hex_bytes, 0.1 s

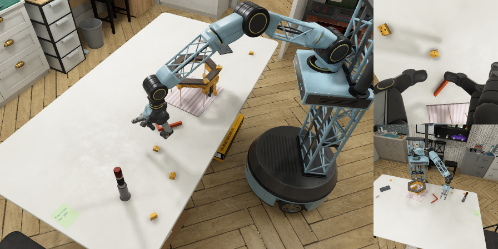R -136 1039 915, -4 100 4, -79 -5 61, 36, tips 0 -31 158, 30 124 157, 0 28 160, -30 123 159. Base. Camera 1154, 0 73 68, 100 0 0

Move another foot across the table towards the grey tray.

82180482980F82367AC3B800800800800800800800800800800800800800800800
